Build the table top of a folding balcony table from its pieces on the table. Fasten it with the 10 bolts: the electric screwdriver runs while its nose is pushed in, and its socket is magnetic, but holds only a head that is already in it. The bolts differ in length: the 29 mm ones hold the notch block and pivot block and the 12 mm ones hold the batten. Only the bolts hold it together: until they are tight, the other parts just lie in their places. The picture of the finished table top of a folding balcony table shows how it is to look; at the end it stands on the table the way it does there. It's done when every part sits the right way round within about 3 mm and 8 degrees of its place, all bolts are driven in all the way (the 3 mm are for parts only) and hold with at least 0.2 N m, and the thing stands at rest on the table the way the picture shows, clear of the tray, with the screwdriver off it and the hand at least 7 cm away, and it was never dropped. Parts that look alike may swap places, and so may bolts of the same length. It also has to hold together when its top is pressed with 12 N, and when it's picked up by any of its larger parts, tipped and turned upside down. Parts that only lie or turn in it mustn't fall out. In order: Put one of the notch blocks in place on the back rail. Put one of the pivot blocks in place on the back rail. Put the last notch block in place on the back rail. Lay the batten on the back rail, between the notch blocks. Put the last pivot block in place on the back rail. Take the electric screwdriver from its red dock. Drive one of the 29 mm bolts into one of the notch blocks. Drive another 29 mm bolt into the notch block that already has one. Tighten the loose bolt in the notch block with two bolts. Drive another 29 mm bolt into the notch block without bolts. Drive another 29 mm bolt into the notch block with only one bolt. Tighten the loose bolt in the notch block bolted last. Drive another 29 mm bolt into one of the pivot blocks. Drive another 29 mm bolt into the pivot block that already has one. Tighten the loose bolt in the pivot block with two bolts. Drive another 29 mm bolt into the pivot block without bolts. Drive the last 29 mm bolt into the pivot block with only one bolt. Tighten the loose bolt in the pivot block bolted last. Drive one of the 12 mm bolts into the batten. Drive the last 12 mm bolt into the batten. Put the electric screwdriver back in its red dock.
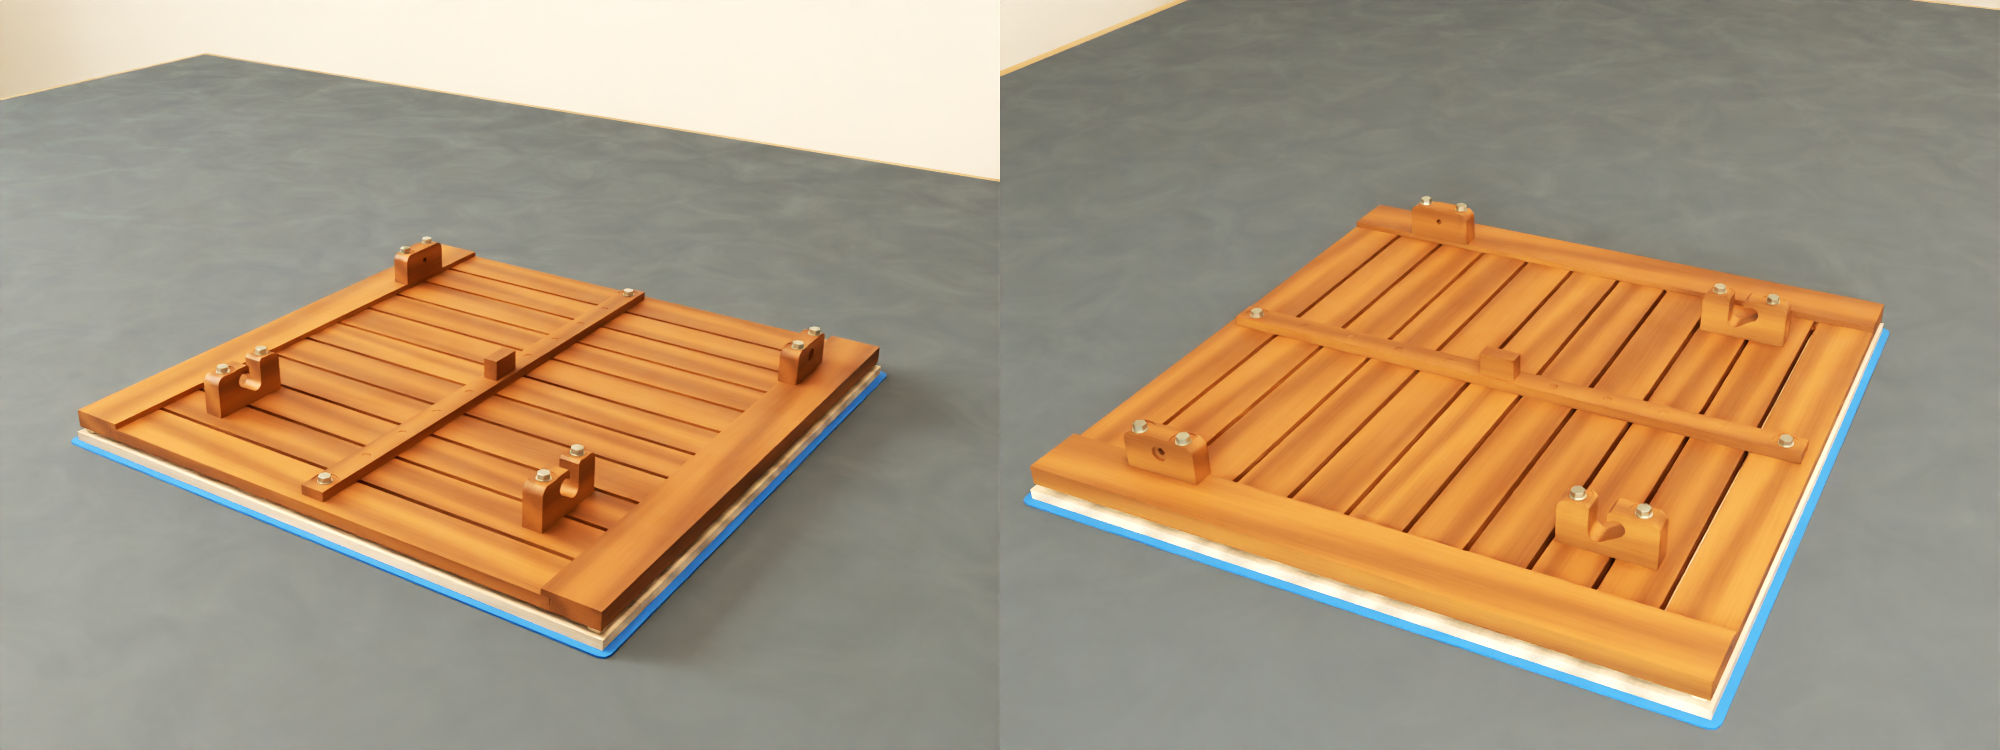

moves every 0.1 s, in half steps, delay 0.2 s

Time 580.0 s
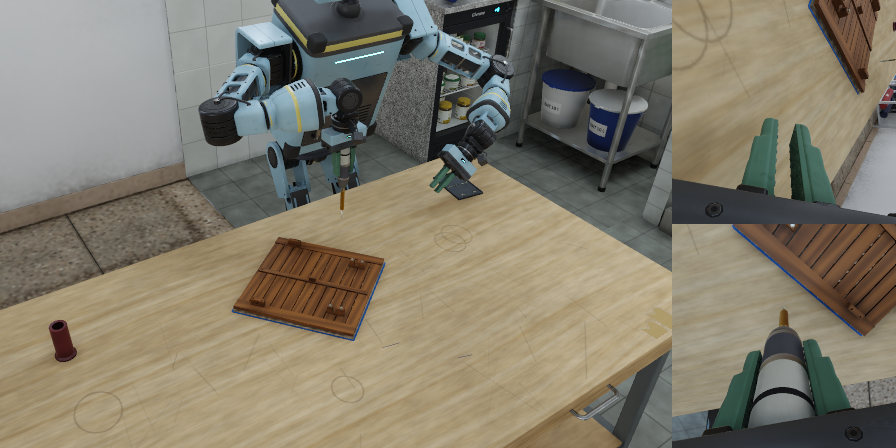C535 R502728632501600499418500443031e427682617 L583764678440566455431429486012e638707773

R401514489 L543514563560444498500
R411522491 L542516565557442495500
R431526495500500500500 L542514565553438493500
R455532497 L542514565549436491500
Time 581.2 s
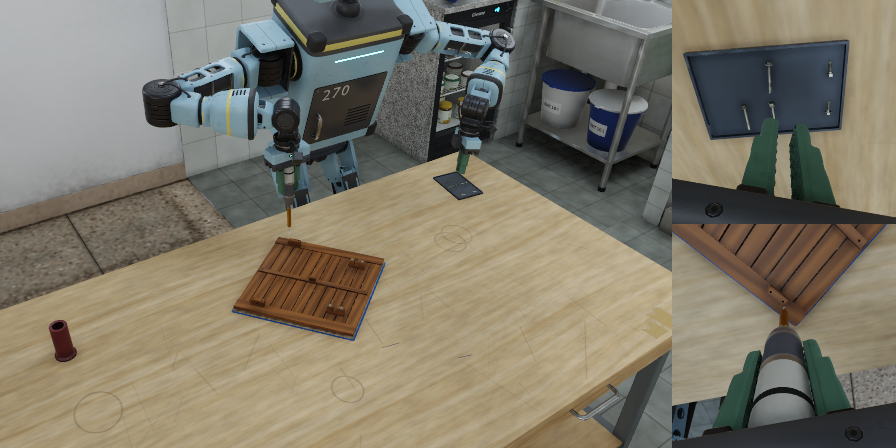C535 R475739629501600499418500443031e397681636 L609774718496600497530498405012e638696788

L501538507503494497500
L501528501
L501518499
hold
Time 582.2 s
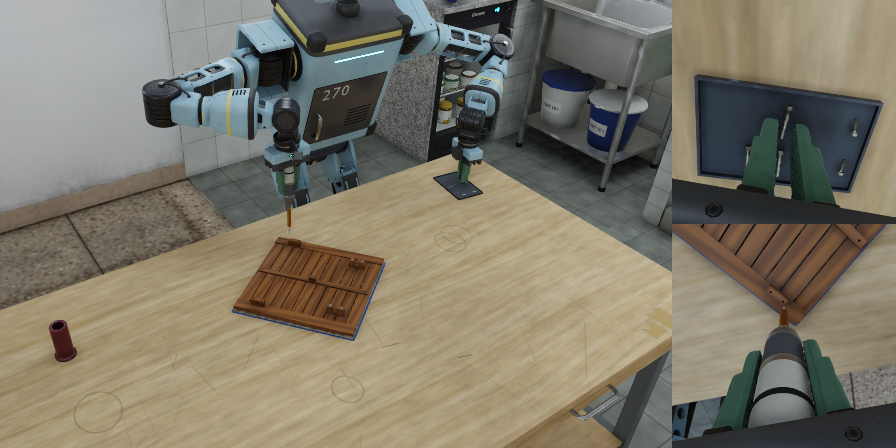C535 R475739629501600499418500443031e397681635 L611783720499600500538500407012e638699786

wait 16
R503500497
R504502496
R503506495
R503506495
R502504496
R500504497
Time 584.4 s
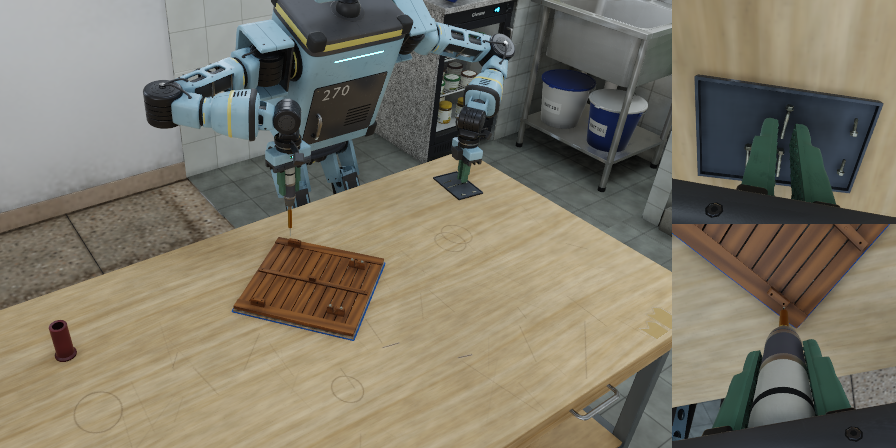C535 R475740628501600500418500443031e398682635 L611783720499600500538500407012e638699786

hold
R500502500
R501504499
R503504500
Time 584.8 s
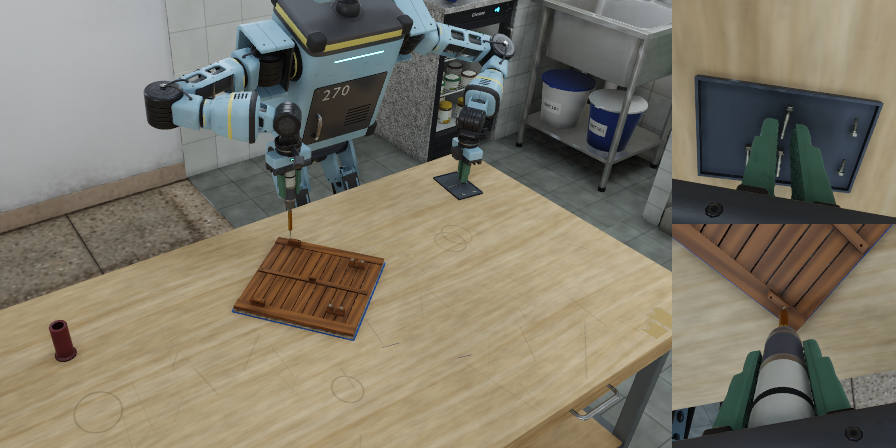C535 R476742627501600499418500443031e398682635 L611783720499600500538500407012e638699786

R500498500
R500498500
hold
hold
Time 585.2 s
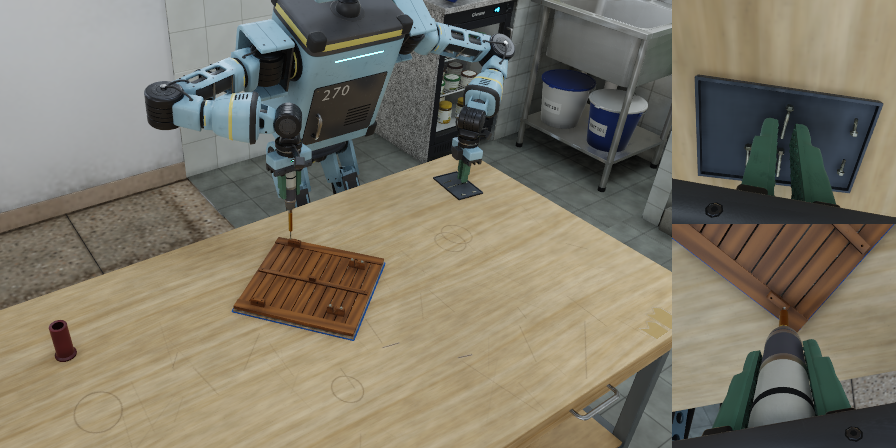C535 R476742627501600499418500443031e398682634 L611783720499600500538500407012e638699786

hold
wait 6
R500496500
R501496501
R501496501
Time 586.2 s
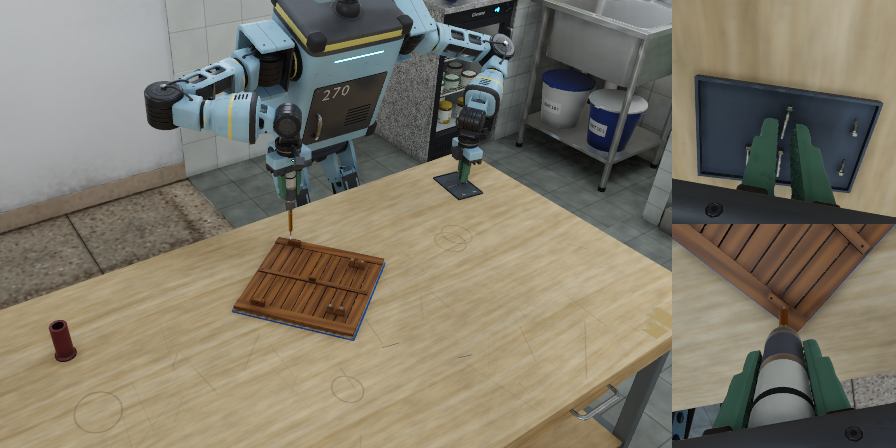C535 R476742627501600499418500443031e398682634 L611783720499600500538500407012e638699786

hold
R500500500
R499504499
R499506499
R500498500
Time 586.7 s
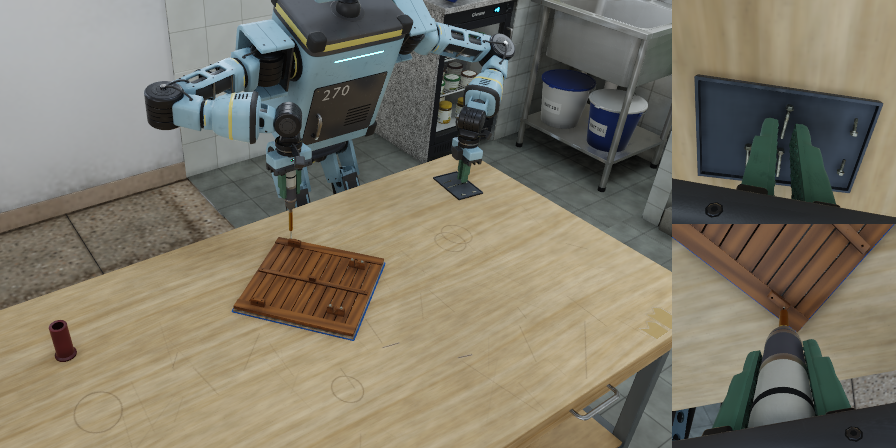C535 R476742627501600499418500443031e398682634 L611783720499600500538500407012e638699786

hold
hold
hold
hold
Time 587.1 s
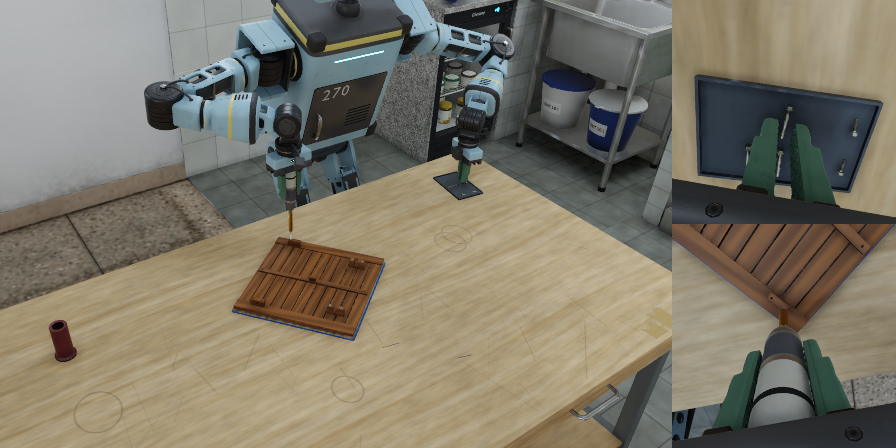C535 R476742627501600499418500443031e398682634 L611783720499600500538500407012e638699786

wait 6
R499496501
hold
R500496500
R500498500
R500502500
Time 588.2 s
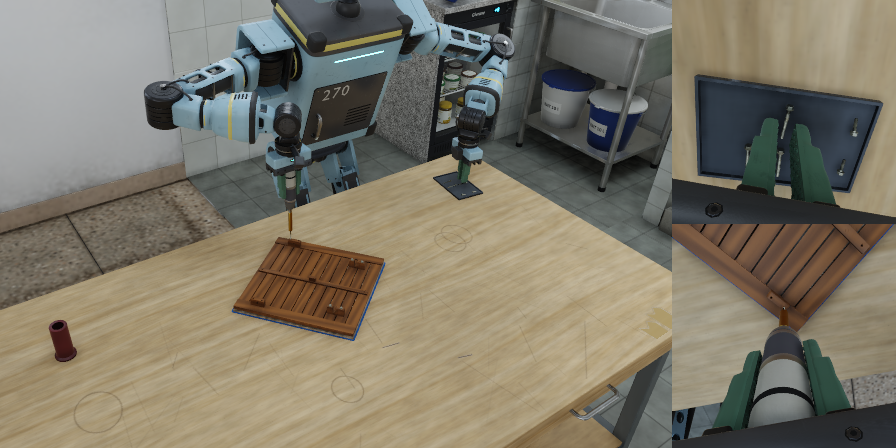C535 R476742627501600499418500443031e398682635 L611783720499600500538500407012e638699786

R501504501
R500504500
R500506500
R499508501
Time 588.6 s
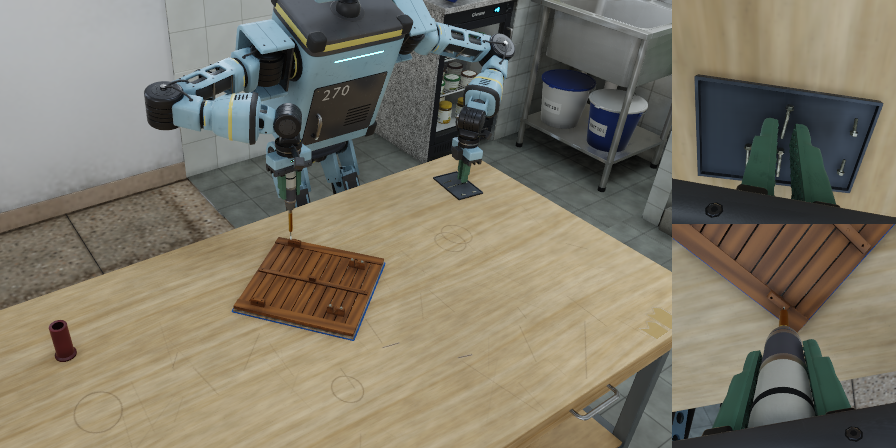C535 R476743627501600499418500443031e398682634 L611783720499600500538500407012e638699786

R499508501
R499508501
R500510500
R500510500
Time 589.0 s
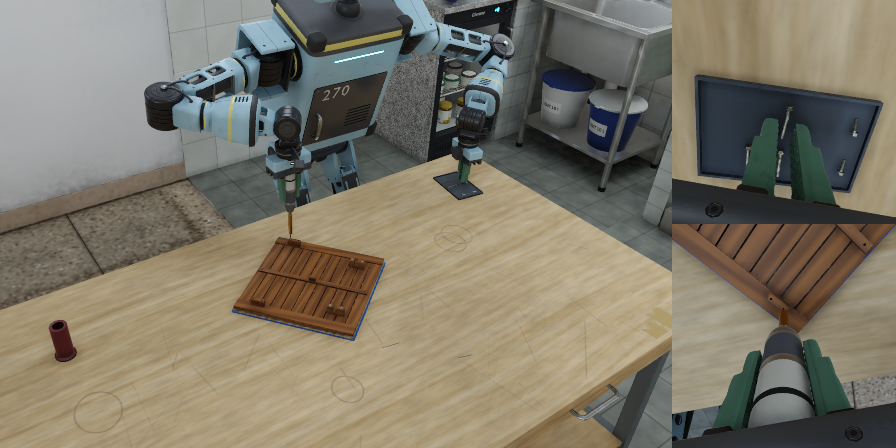C535 R475745627501600499418500443031e398683635 L611783720499600500538500407012e638699786

R499508501
R499506501
R500504500
R500504500
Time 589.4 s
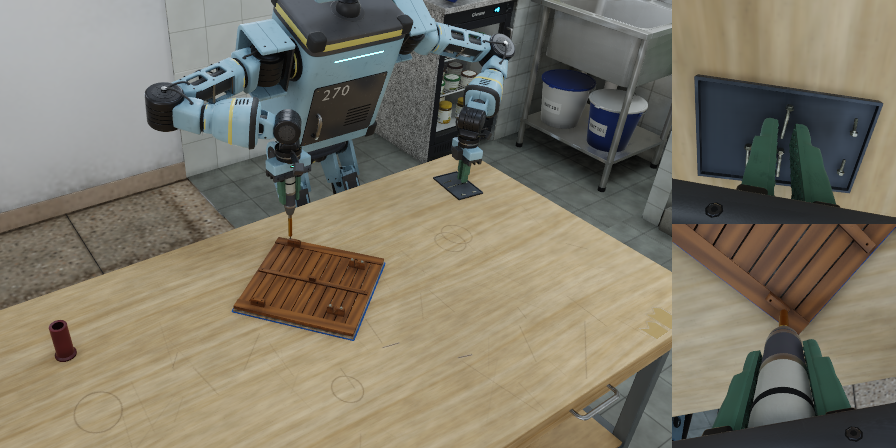C535 R475747627501600499418500443031e398683635 L611783720499600500538500407012e638699786

R500504500
R500498500
hold
hold
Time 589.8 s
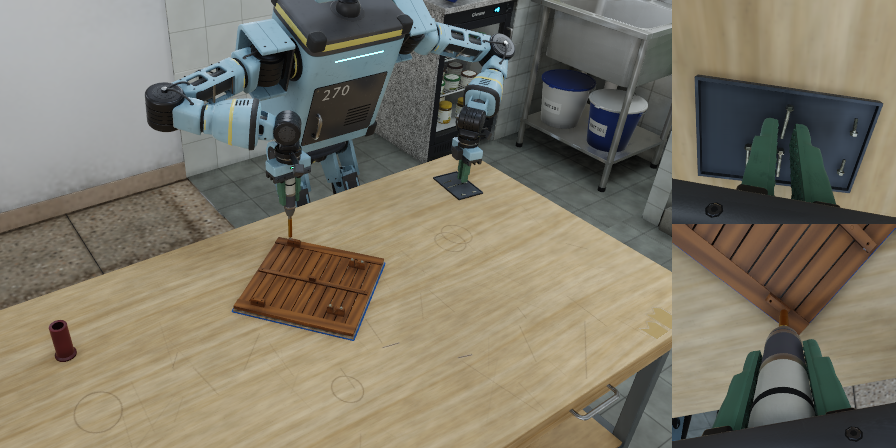C535 R475747627501600499418500443031e398683635 L611783720499600500538500407012e638699786

hold
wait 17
R501500499
hold
R501502501
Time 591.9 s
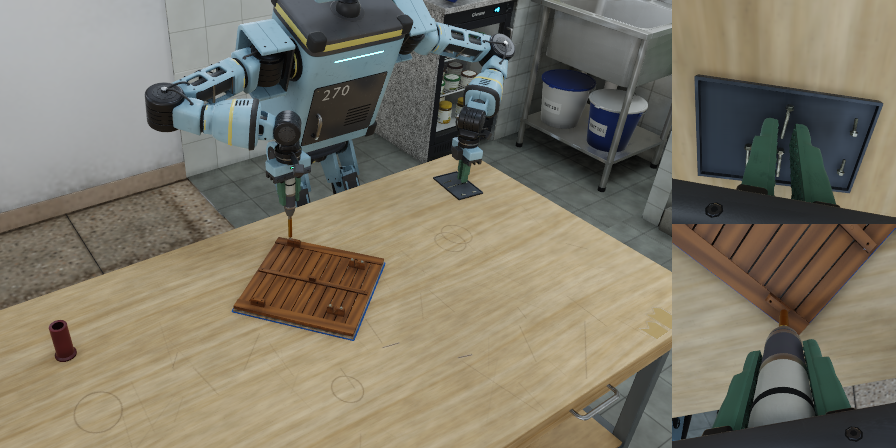C535 R475747627501600499418500443031e398683634 L611783720499600500538500407012e638699786

R500500503
hold
R499500501
R497500503
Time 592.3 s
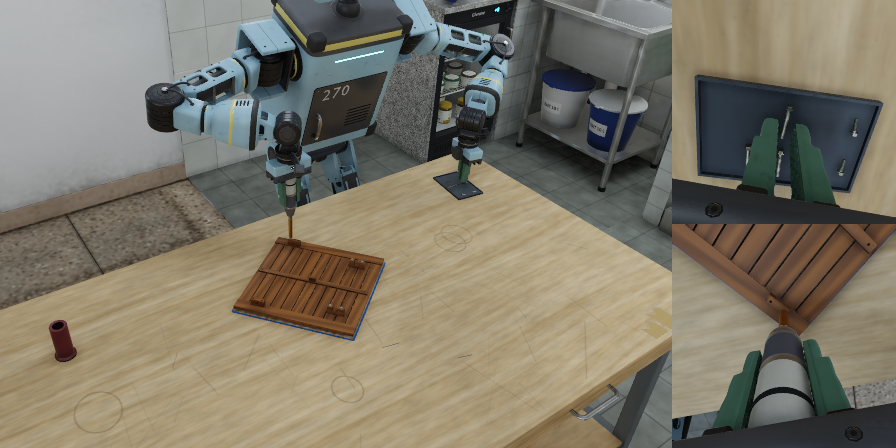C535 R476748627501600499418500443031e398683634 L611783720499600500538500407012e638699786

R497500500
hold
R500500497
R500500497
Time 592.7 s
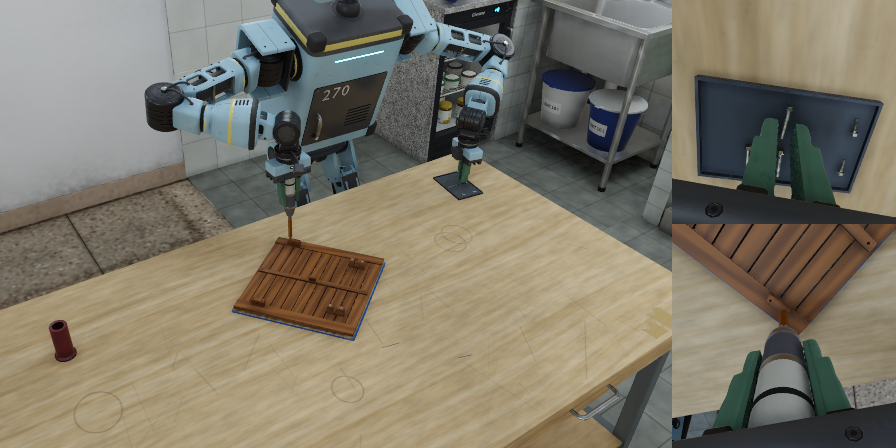C535 R475748628501600499418500443031e398683635 L611783720499600500538500407012e638699786

R501500499
R503500500
R503500500
R501500501
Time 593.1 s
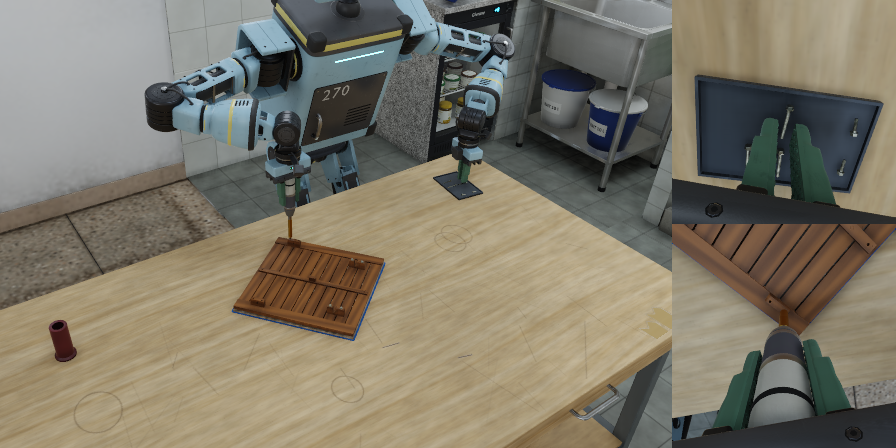C535 R476748627501600499418501443031e398683634 L611783720499600500538500407012e638699786

R500500503
R498500504
hold
R496500501
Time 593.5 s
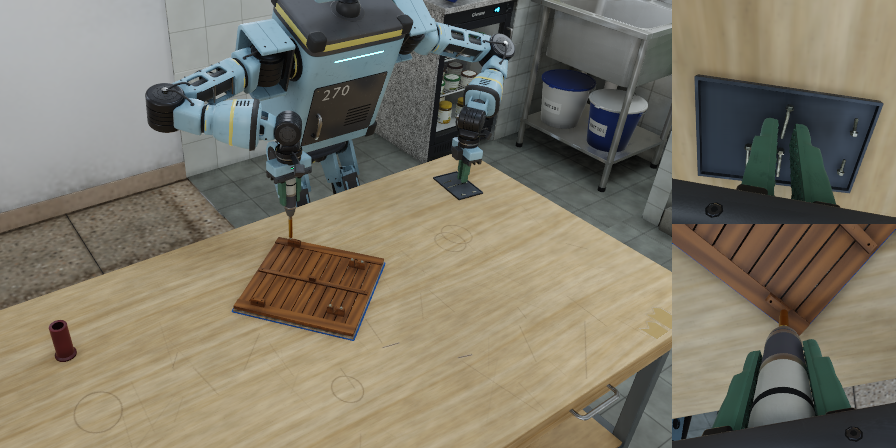C535 R476748628501600499418500443031e398684634 L611783720499600500538500407012e638699786

R496500498
R497500497
hold
R503500500
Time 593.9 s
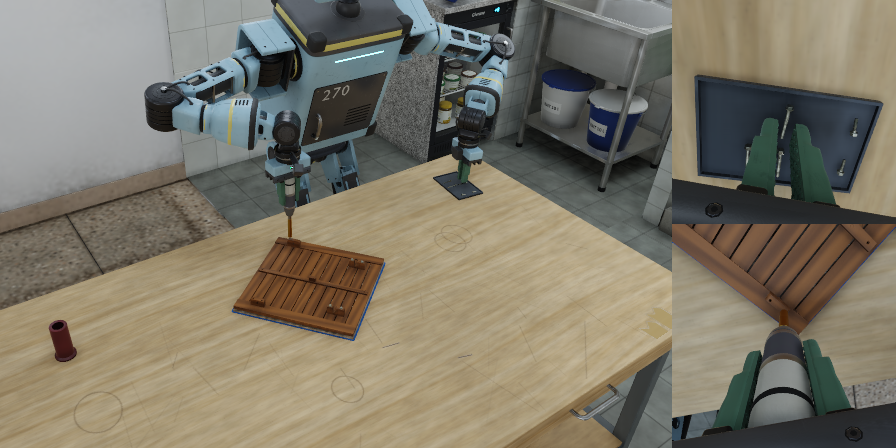C535 R475748628501600499418501443031e398683635 L611783720499600500538500407012e638699786

R503500500
hold
hold
hold
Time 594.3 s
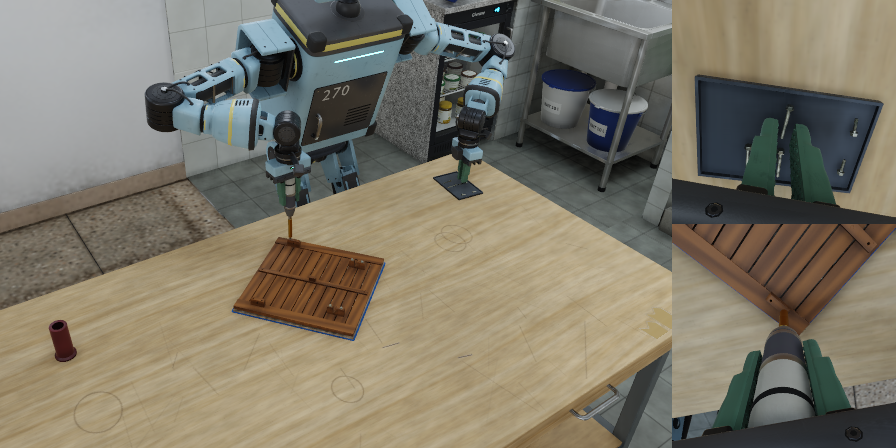C535 R475748627501600499418500443031e398683635 L611783720499600500538500407012e638699786

Re497542508
hold
hold
hold
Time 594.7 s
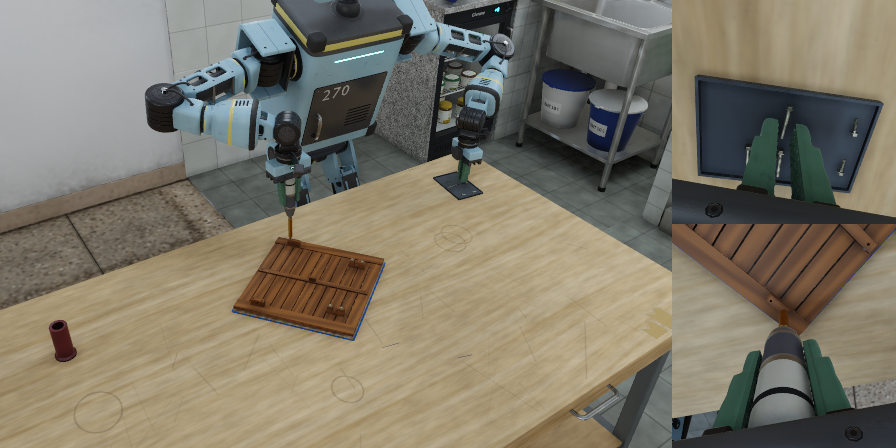C535 R476748627501600499418500443031e398687635 L611783720499600500538500407012e638699786

hold
R500502500
R499506499
R497510500
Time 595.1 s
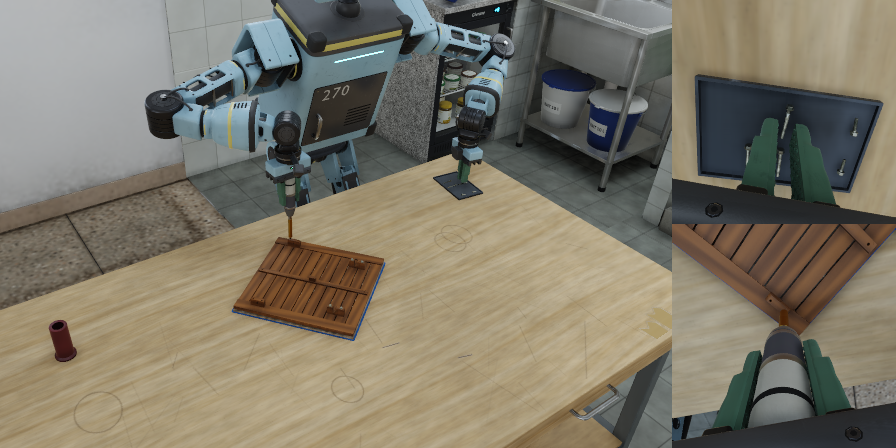C535 R475748627501600499418500443031e398689636 L611783720499600500538500407012e638699786

hold
hold
hold
R499508501
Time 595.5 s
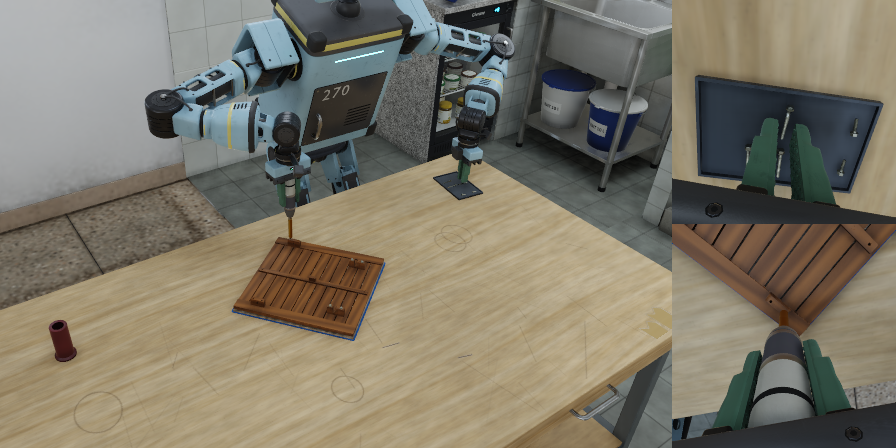C535 R475748627502600499418501443031e398689636 L611783720499600500538500407012e638699786

hold
hold
hold
hold
